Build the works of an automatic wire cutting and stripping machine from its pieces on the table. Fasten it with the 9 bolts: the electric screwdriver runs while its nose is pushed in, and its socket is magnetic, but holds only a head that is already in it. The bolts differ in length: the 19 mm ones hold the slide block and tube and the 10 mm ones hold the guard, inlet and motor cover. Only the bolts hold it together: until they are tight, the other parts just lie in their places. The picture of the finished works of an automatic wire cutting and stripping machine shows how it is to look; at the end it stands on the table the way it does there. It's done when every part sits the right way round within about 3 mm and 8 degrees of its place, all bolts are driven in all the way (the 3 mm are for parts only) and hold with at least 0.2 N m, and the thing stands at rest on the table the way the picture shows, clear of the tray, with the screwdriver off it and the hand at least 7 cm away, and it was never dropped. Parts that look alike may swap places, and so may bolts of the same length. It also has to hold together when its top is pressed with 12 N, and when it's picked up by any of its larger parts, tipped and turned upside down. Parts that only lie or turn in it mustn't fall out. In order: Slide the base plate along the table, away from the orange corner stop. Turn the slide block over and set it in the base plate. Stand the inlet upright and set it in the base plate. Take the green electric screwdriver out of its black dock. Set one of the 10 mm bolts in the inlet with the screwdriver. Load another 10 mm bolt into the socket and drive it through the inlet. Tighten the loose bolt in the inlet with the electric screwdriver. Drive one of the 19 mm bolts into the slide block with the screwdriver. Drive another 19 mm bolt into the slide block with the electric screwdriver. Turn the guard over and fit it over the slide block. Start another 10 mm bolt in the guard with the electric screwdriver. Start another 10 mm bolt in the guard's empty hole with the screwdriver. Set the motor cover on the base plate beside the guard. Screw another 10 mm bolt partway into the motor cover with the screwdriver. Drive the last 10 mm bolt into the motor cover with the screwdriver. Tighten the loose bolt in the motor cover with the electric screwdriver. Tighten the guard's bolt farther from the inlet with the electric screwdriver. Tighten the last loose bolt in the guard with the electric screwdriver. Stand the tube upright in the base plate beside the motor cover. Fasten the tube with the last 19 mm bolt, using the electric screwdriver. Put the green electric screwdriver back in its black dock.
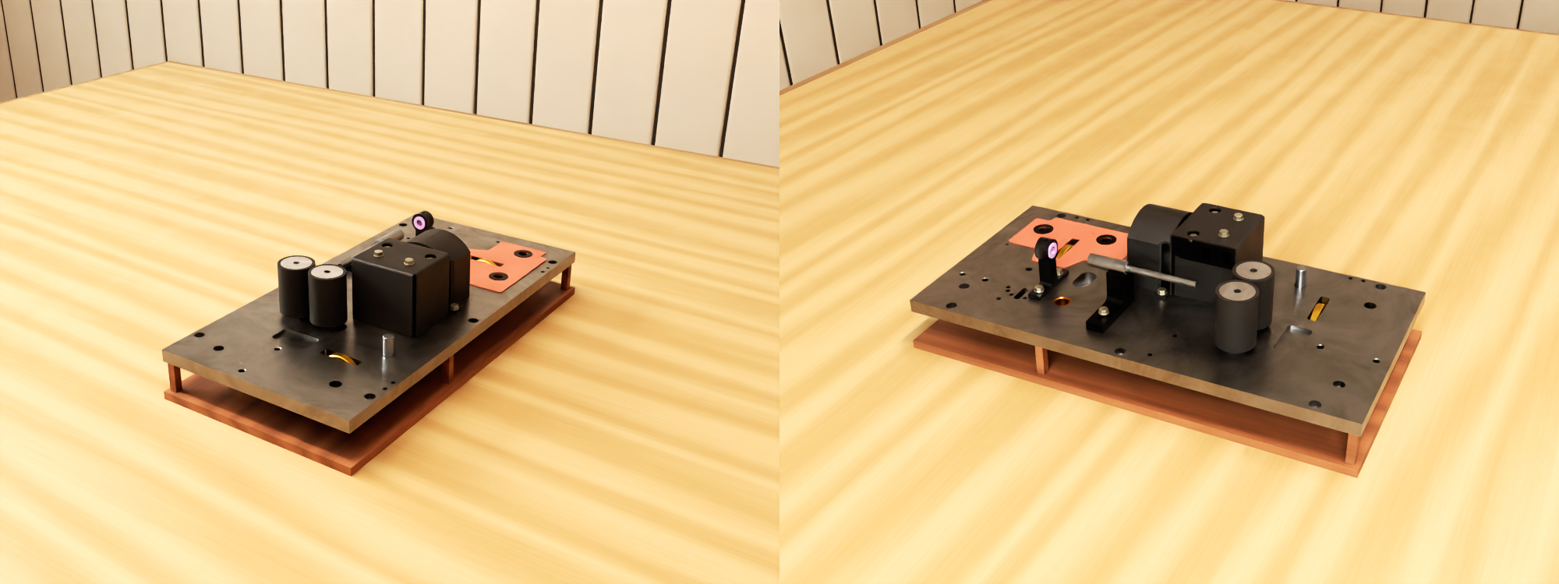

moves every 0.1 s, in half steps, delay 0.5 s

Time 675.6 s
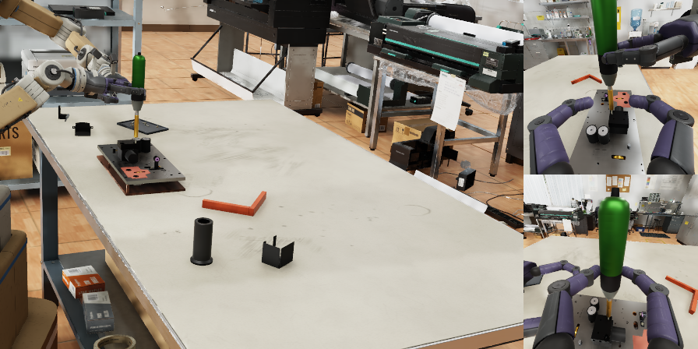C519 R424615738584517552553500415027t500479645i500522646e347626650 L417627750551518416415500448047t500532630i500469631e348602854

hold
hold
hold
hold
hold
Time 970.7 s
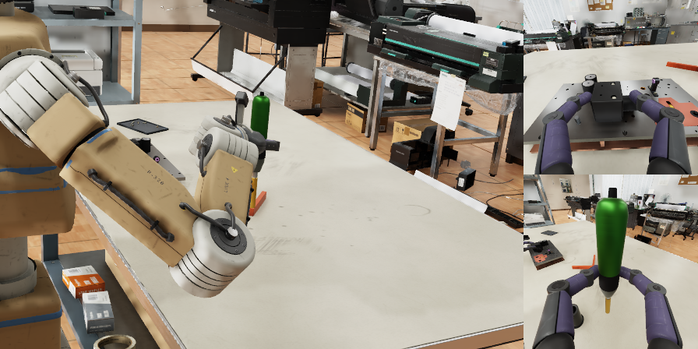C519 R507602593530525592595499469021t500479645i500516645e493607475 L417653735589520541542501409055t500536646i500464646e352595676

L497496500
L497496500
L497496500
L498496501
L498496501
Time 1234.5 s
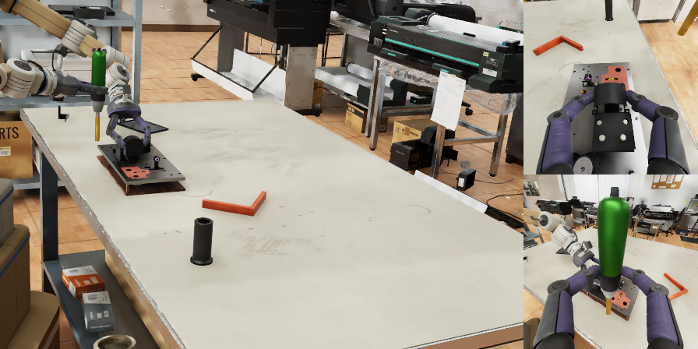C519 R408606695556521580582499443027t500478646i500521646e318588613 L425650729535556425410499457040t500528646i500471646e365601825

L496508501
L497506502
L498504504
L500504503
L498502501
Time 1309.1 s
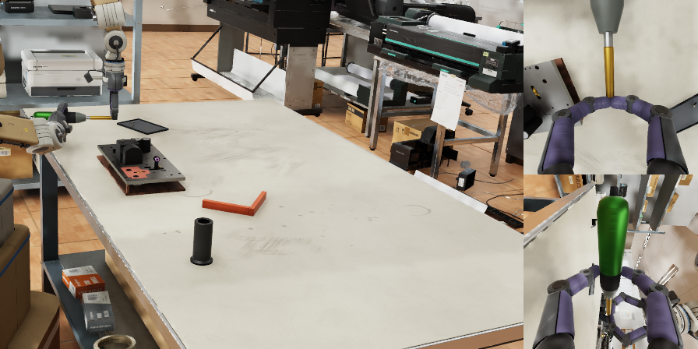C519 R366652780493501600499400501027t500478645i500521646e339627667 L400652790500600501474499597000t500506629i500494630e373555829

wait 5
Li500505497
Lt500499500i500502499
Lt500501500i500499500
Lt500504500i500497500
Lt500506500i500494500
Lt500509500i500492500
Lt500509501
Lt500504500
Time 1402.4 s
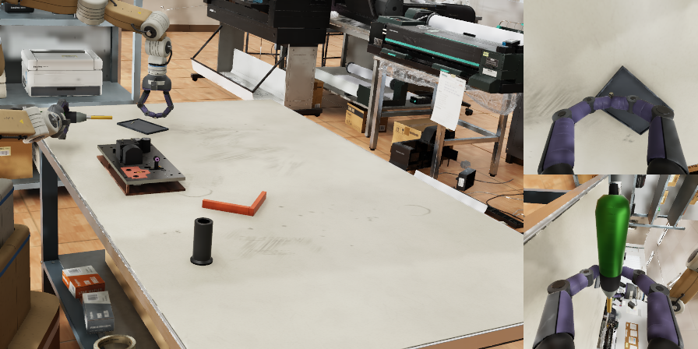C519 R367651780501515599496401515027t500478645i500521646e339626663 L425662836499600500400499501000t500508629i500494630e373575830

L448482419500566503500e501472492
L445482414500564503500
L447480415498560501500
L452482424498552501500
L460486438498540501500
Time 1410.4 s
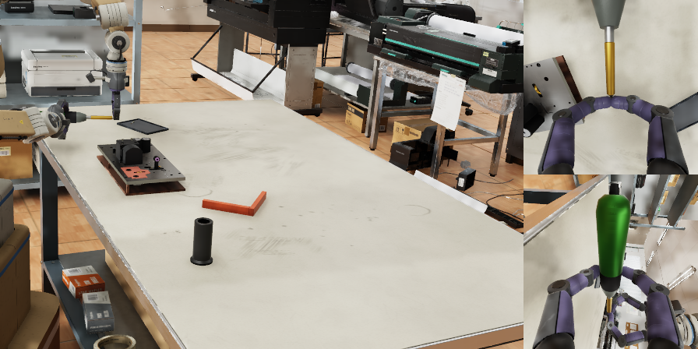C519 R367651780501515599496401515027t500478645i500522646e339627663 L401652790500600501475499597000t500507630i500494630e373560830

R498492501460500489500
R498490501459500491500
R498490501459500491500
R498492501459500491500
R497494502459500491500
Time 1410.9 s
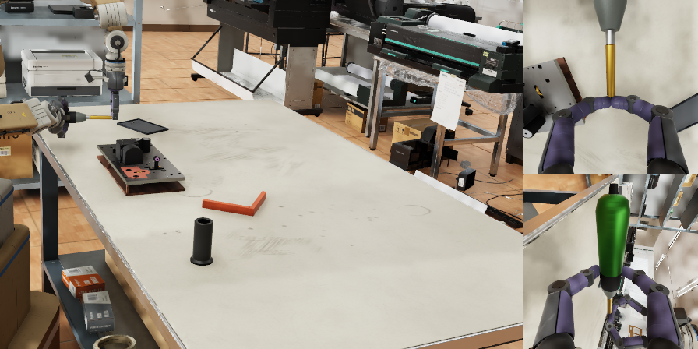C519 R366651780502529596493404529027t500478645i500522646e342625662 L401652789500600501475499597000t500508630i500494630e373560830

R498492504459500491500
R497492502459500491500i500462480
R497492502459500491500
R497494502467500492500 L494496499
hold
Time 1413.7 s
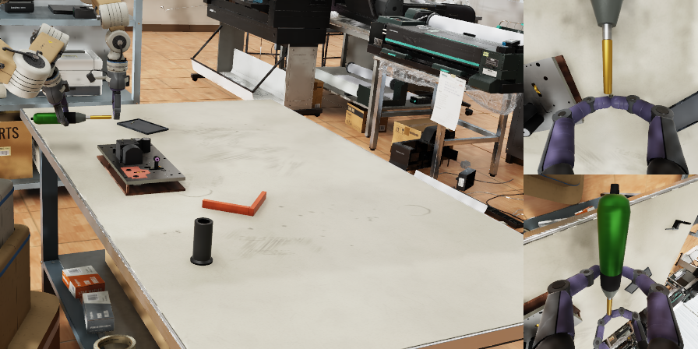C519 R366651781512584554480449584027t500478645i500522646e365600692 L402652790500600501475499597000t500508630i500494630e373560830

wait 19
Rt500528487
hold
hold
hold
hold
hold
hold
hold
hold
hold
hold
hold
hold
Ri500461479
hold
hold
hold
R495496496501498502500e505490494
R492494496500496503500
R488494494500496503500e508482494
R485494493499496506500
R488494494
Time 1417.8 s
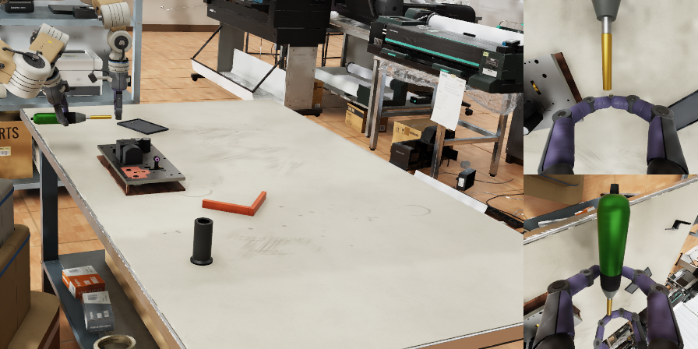C519 R366651781512584554480449584027t500478645i500522646e365600692 L403652790500600501475499597000t500508630i500494630e373560829

R491494494500498503500
hold
hold
hold
hold
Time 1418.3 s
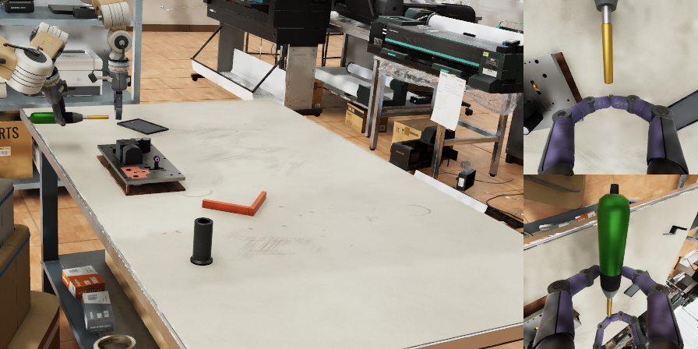C519 R364651780508584553479449583027t500478645i500522646e367598691 L403652790500600501475499597000t500508630i500494630e373560829

hold
hold
hold
hold
hold
hold
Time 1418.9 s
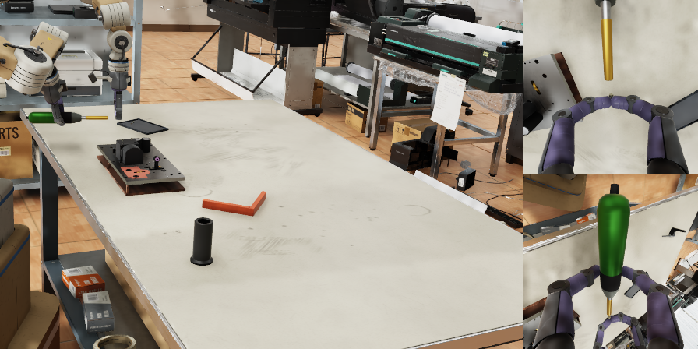C519 R363651779507584553479449583027t500478645i500522646e367598691 L403652790500600501475499597000t500508630i500494630e373560829

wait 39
L494496495
L488496494
L484496495
L482496496
L482496496
L484498495
L488498497
L490498497
L492498499
hold
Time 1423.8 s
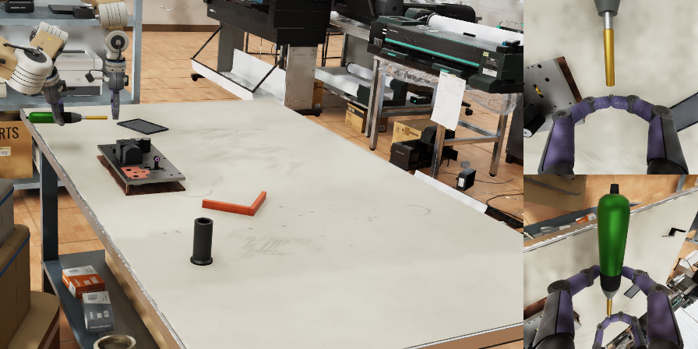C519 R363651779507584553479449583027t500478645i500522646e367598691 L400652789500600501475499597000t500508630i500494630e373560830

hold
hold
hold
Ri500461478
hold
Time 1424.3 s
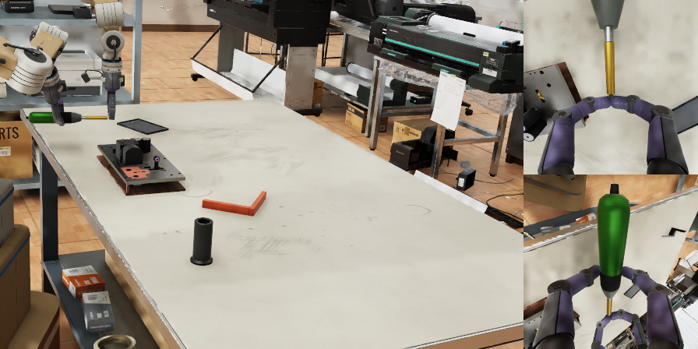C519 R363651779507584553479449583027t500478645i500522646e367598691 L398652789500600501475499597000t500508630i500494630e373560831

hold
L496498498
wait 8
L499496498
hold
hold
hold
hold
hold
hold
L494496499
L493496498
L493496498
R496496498501500502500 L492498496
R498496497515500504500
R499498496530500508500
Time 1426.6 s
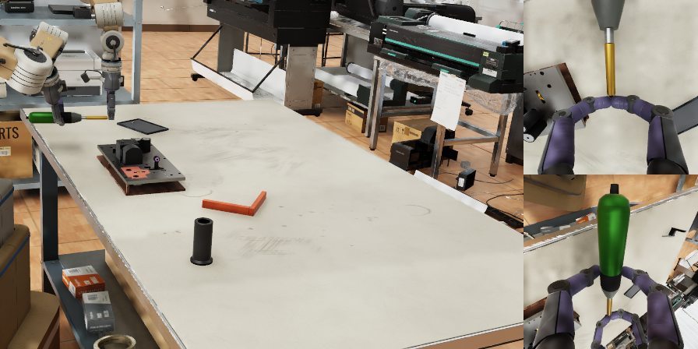C519 R363651779507584553479449583027t500478645i500522646e367598691 L398652789500600501475499597000t500508630i500494630e373560830

R502500493539500509500
R502500493541500509500
R501498494541500509500e455550421
R501498494541500509500 Le501494494
R502498496541500509500
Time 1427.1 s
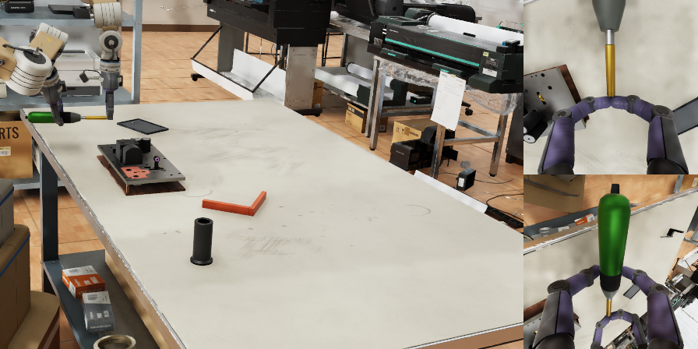C519 R363651780506582556480446582027t500478645i500522646e366599688 L397652788500600501475499597000t500508630i500494630e373560831

R500500497541500509500
R499502496541502509500
R500500497541502509500t500528488
R500502497541502509500
R499502498540500508500
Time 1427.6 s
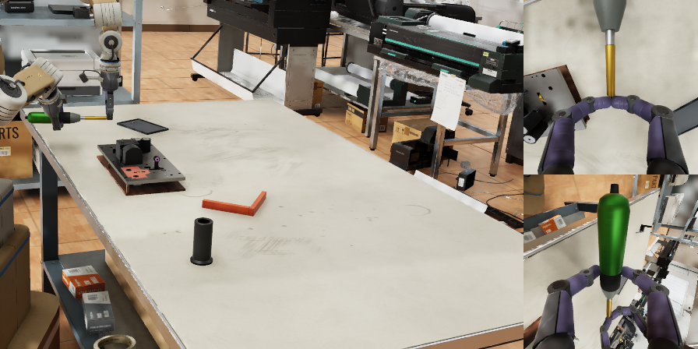C519 R363651779499559581486420559027t500478645i500521646e356613668 L397652788500600501475499597000t500508630i500494630e373560830

R499502498540500508500t500529487
R498502501539500509500i500463480
R498500501526502506500
L496496501
hold
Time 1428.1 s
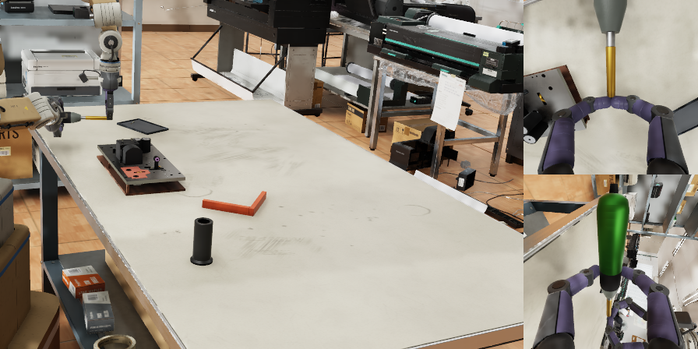C519 R363651779495527596494404527027t500478646i500521645e343622661 L397652788500600501475499597000t500507630i500494630e373559830

hold
hold
hold
hold
hold
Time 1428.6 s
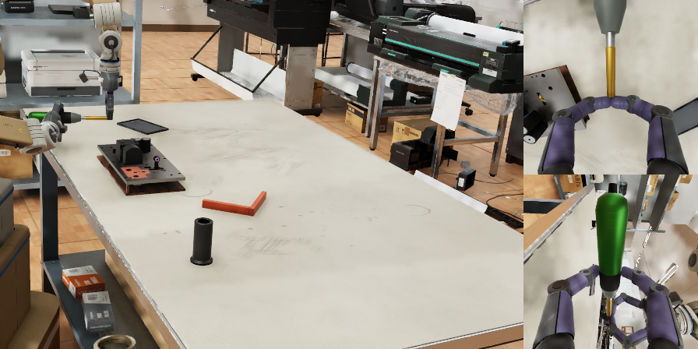C519 R363652779495501600500400501027t500477646i500521645e337627664 L397652788500600501475499597000t500508630i500494630e373559830

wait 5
Lt500498499i500504497
Lt500499500i500501499
Lt500501500i500499500
Lt500504500i500496500
Lt500506500i500493500
R497496500i500463481 Lt500509501i500492500
Lt500508500
Lt500507500
Lt500500499
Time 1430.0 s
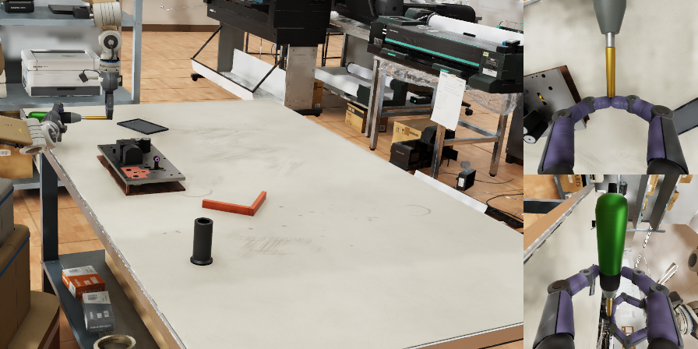C519 R363651779495501600500400501027t500477646i500521645e337627664 L397652788500600501475499597000t500508630i500494630e373559830

Lt500498500
Lt500497500
L500498500
L506498501
R494496499 L512498503
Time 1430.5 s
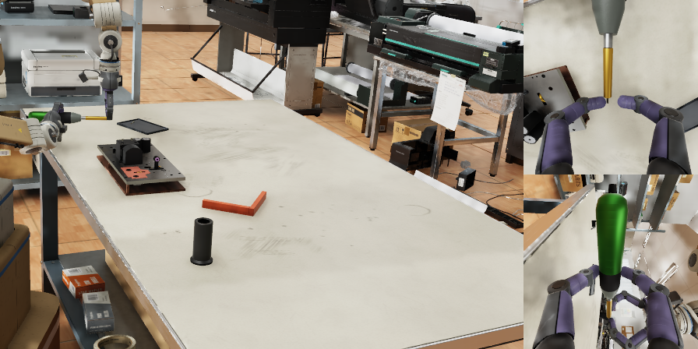C519 R363651779495501600500400501027t500477646i500521645e337627664 L397652788500600501475499597016t500518630i500485630e373559830

R488496497t500529486 L519498506
R482496496 L524498505
R479494495501498502500 L524498505
L514496505
hold
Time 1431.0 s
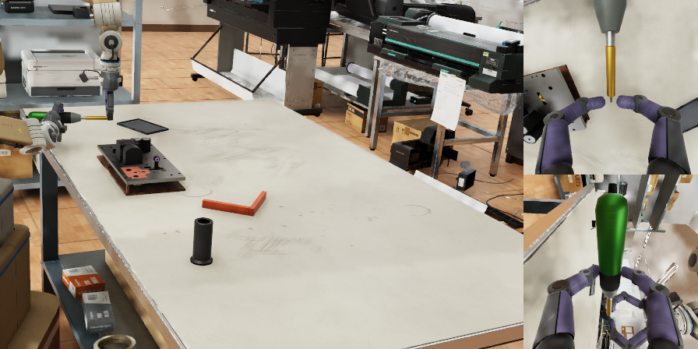C519 R363651779495501600500400501027t500477646i500521645e337627664 L397652788500600501475499597014t500516630i500485630e373559830

hold
L497498500
hold
hold
hold
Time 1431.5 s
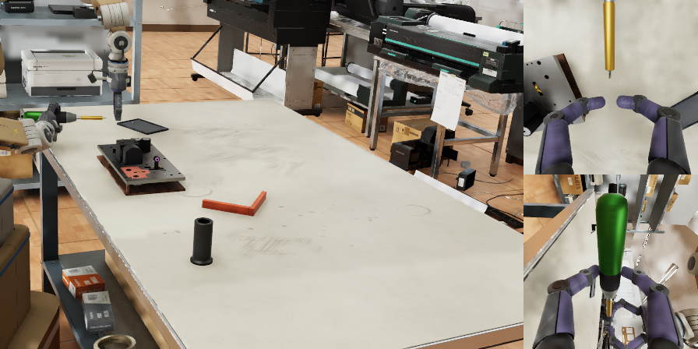C519 R360651778495501600500400501027t500477646i500521645e336628663 L403652789500600501475499597014t500516630i500485630e374560828

hold
hold
hold
hold
hold
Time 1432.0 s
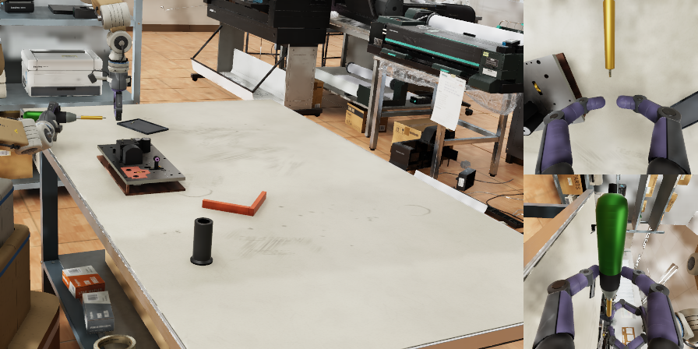C519 R360651778495501600500400501027t500477646i500521645e336628663 L403652790500600501475499597014t500516630i500485630e374560828

hold
hold
hold
hold
hold
Rt500530486
Ri500464481
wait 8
Ri500464482
hold
hold
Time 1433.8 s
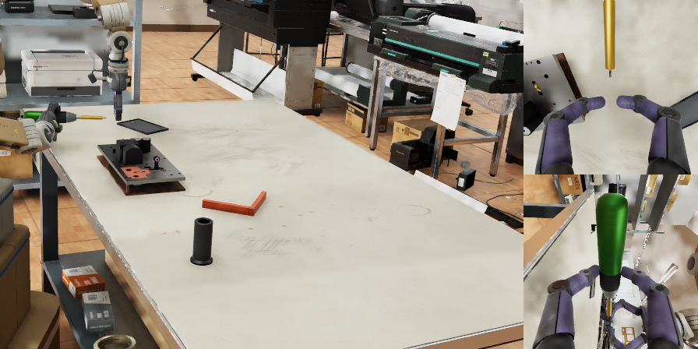C519 R360651778495501600500400501027t500477646i500521645e336628663 L403652790500600501475499597014t500516630i500485630e374560828

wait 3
R497494500500502500500 L499496498t500507500i500492500
R494484495498504504500 L499494491493492498500t500516501i500483500
R492470489500506510500 L497492482486482495500
R492450479499510518500 L499490471476466490500t500510501i500490500
R490434470499514526500 L501488460465452489500
R489418454499518536500 L501484450453440490500
R489410441501520542500e466486430 L499482441445434493500
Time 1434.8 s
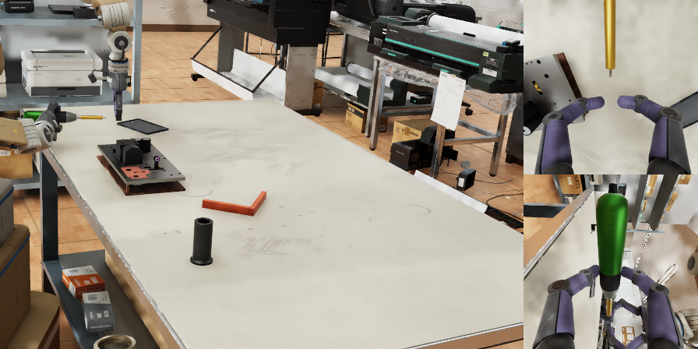C519 R360651778495501600501400501027t500477646i500521645e335628663 L403652789500600500475500597021t500519630i500482630e374560828

R500408433503524545500 L502480439439432498500t500499499e473554572
R514412428504526546500 L504480438432434502500
R526422427509526546500 L505480439430438506500
R536438424509526546500 L505486439429442512500
R549446422513528548500t500530485 L506486436424448518500e459592532
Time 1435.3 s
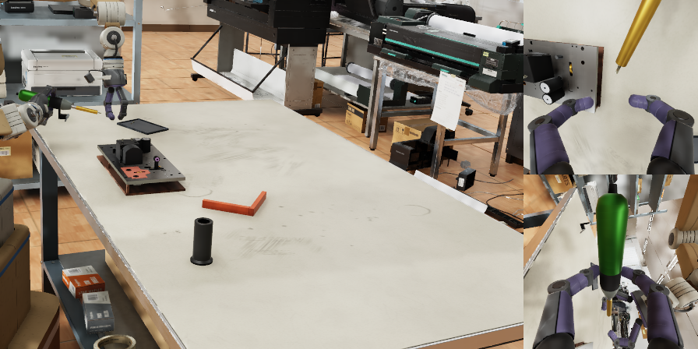C519 R358636770507504600523403502027t500477646i500521645e328627652 L404650779513596475442528576047t500533631i500469631e371565841

R559456425514530547500 L504486438422454522500
R570462429514530547500 L506486436419458525500
R580466437516530545500t500529486i500463481 L508484440420462526500
R586478442519532546500 L505488446426470527500e458590473
R590488447522532543500i500462480 L503490456435478523500
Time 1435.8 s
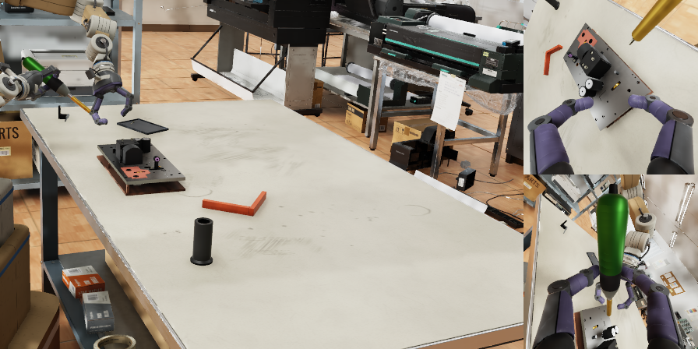C519 R365617751528508596560421489027t500478646i500521645e321618634 L406645761533571438413549509046t500532630i500469631e363582855

R591496458523532542500 L502492469453486514500
R591504468524532540500 L500494480469492508500
R587514476526532538500
R577522483523530535500e526520528 L498498497
R559524492519524526500
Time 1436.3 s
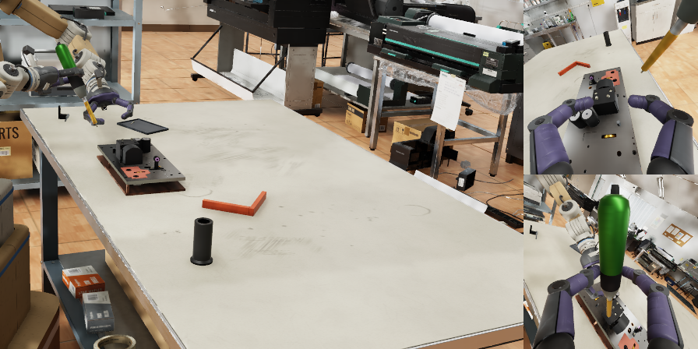C519 R386610733549511586580454461027t500478645i500522646e322609625 L409641745545531417411514457046t500532630i500469631e353605855

R540526498513518518500
R521522502508510511500 L497496502498500501500
R508512504504506505500
hold
R498498501
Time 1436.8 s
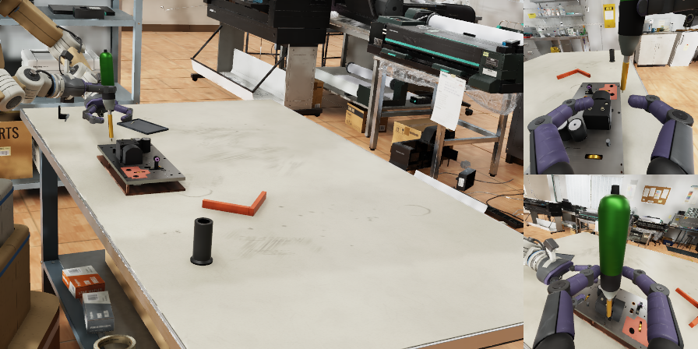C519 R409614726566514574575492434027t500479645i500522646e327611629 L409640741548518414413501451046t500532630i500469631e349613850

hold
hold
hold
hold
hold
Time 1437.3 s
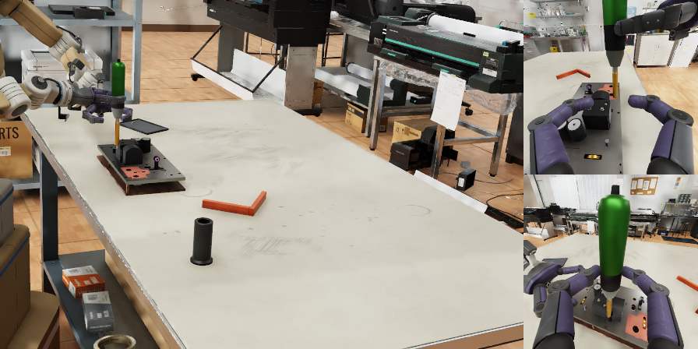C519 R414619726570515570570501429027t500479645i500522646e329615633 L409640742548518414413500451046t500532630i500469631e349613850

hold
hold
hold
hold
hold
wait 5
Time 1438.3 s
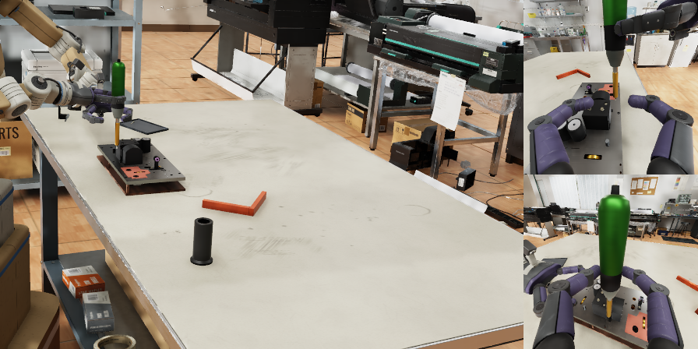C519 R414619726570515570570501429027t500479645i500522646e329615633 L409640742548518414413500451046t500532630i500469631e349613850

hold
hold
hold
hold
hold
Rt500528487
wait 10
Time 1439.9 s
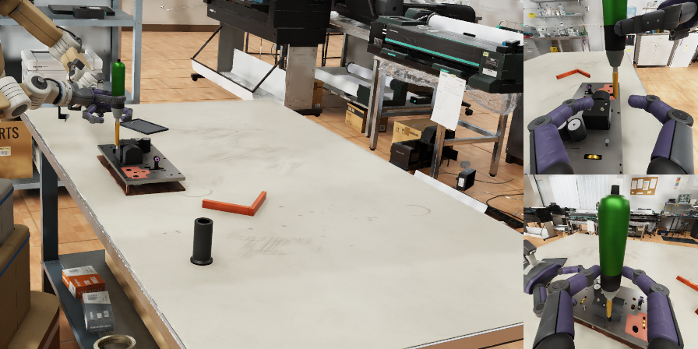C519 R414619726570515570570501429027t500478645i500522646e329615633 L409640742548518414413500451046t500532630i500469631e349613850

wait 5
R498498501
R498500501
R500504503
R501510502500500497500i500461480
R501516502502500496500
R500520500502500496500
R500522500502500496500
R501518502
R501514502502500499500i500461479
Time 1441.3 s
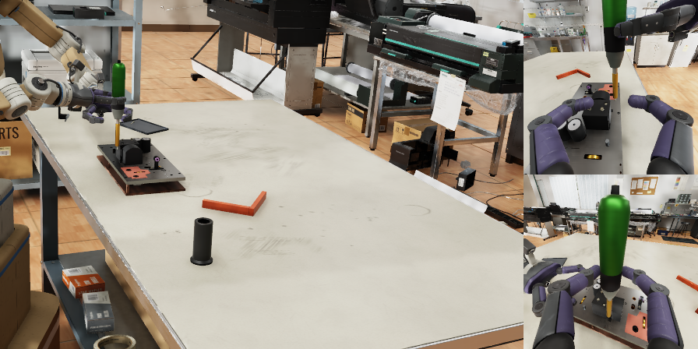C519 R414619726570516569570501429027t500478645i500522646e329615634 L409640742548518414413500451046t500532630i500469631e349613850

R498510501502500499500
R497506500
hold
hold
hold
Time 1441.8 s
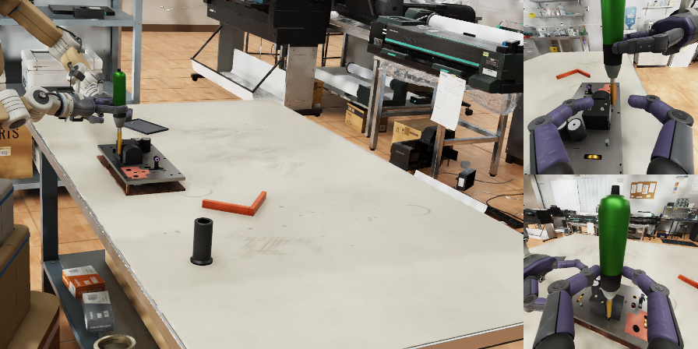C519 R415625726571512570570500429027t500479645i500522646e326618636 L409640742548518414413500451046t500532630i500469631e349613850

hold
hold
hold
hold
hold
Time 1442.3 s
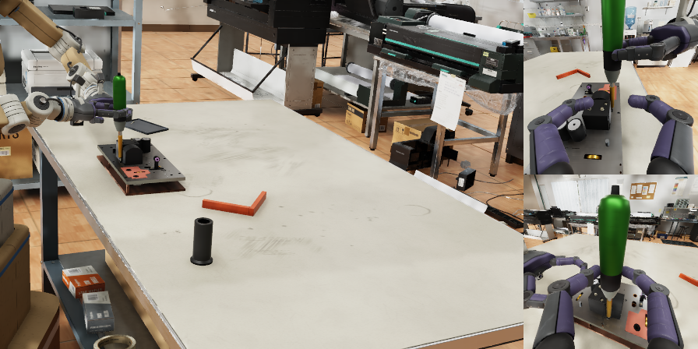C519 R415627726571512570570501429027t500479645i500522646e326619636 L409640742548518414413500451046t500532630i500469631e349613850

hold
hold
hold
hold
hold
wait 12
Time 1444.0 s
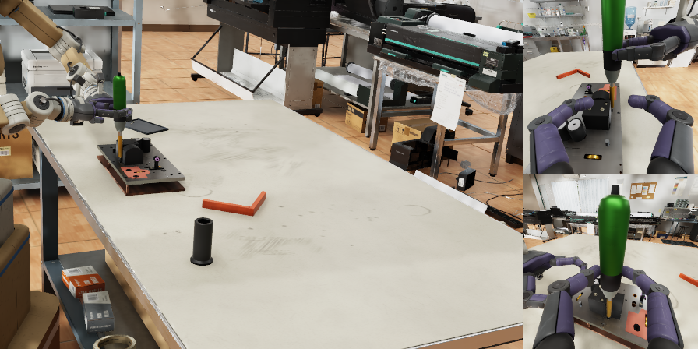C519 R415627726571512570570500429027t500479645i500522646e326619636 L409640742548518414413500451046t500532630i500469631e349613850

hold
hold
hold
hold
hold
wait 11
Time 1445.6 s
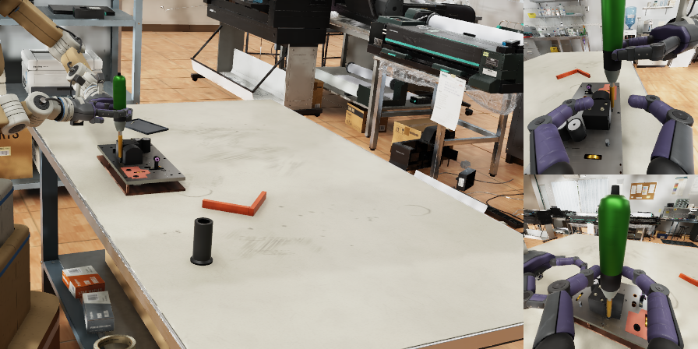C519 R415627726571512570570500429027t500479645i500522646e326619636 L409640742548518414413500451046t500532630i500469631e349613850

hold
hold
hold
hold
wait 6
Ri500461478
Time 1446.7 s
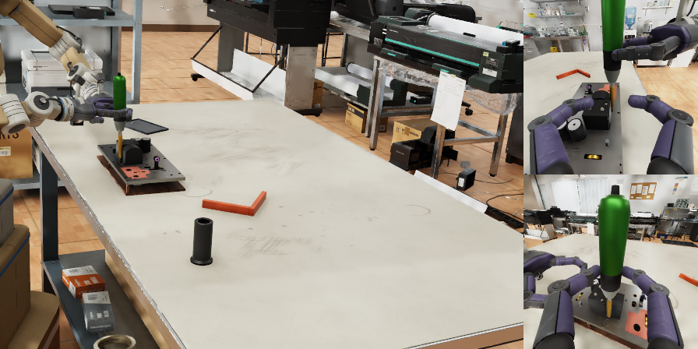C519 R415627726571512570570500429027t500479645i500522646e326619636 L409640742548518414413500451046t500532630i500469631e349613850

hold
hold
hold
R498498501
hold
R498500501
R497498502t500527488
R497498502
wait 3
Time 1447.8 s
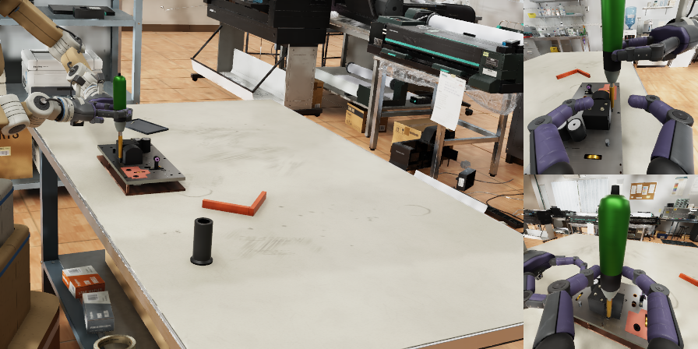C519 R415627726571512570570500429027t500479645i500522646e326619636 L409640742548518414413500451046t500532630i500469631e349613850

R497498502
hold
R498498504
hold
R497498502
R495498504
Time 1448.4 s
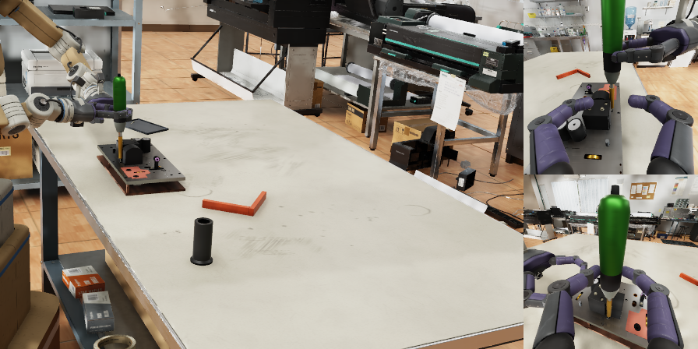C519 R415628726571512570570501429027t500478645i500522646e326619637 L409640742548518414413500451046t500532630i500469631e349613850

hold
R497498502
hold
R497500500
hold
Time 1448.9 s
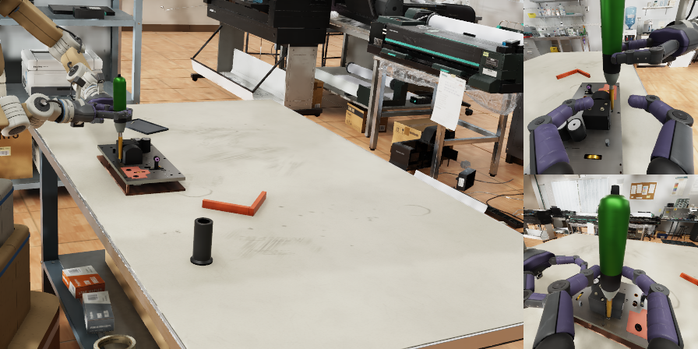C519 R415628726571512570570500429027t500478645i500522646e325620637 L409640742548518414413500451046t500532630i500469631e349613850

R497500500
hold
R498496501
hold
hold
